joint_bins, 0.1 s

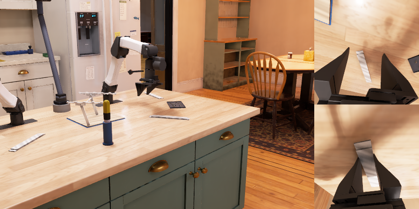R joints -51 49 58 68 80 -63, 350 -675 13, 19 4 -98, -21 98 0, 30. L joints -1 24 76 80 86 4, 397 289 119, 0 -8 -100, -9 99 -8, 75. Camera 1772 -1031 548, -67 70 -25, 72 69 0

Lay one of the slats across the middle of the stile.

128 120 136 127 124 125 68 130 126 126 132 117 132 255
